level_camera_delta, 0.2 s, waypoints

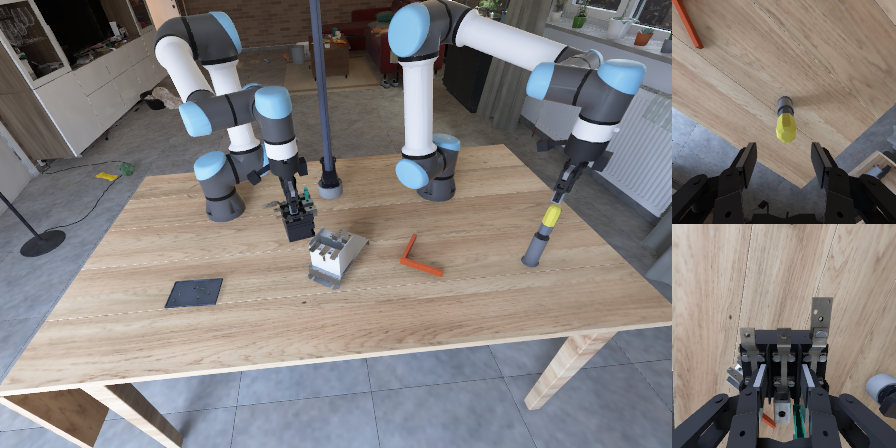R -152 517 711, 0 100 0, -32 0 95, 36. L 549 495 674, 0 100 1, 73 0 69, 60. Camera 760, -4 65 76, 100 6 0

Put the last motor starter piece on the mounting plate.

R549499517500481498490 L500500500500500500500
